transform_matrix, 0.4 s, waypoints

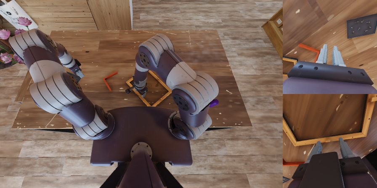R 317 9 68, 1 0 -100, -74 -67 0, 60. L 419 428 151, 0 -1 -100, 70 72 0, 20. Base. Head 0 68. Camera -1 3 823, 37 0 -93, 0 -100 0
right matrix: 0.671 -0.741 0.007 0.317 -0.741 -0.671 -0.005 0.009 0.008 -0.002 -1.000 0.068; gripper: 0.060
left matrix: -0.717 0.697 0.001 0.419 0.697 0.717 -0.008 0.428 -0.006 -0.005 -1.000 0.151; gripper: 0.020
base: 0.000 0.000 0.000
head: -0.001 1.185

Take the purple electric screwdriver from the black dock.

right matrix: 0.853 -0.522 0.003 0.282 -0.522 -0.853 -0.005 -0.117 0.006 0.003 -1.000 0.138
left matrix: -0.717 0.697 0.002 0.419 0.697 0.717 -0.007 0.428 -0.006 -0.004 -1.000 0.151
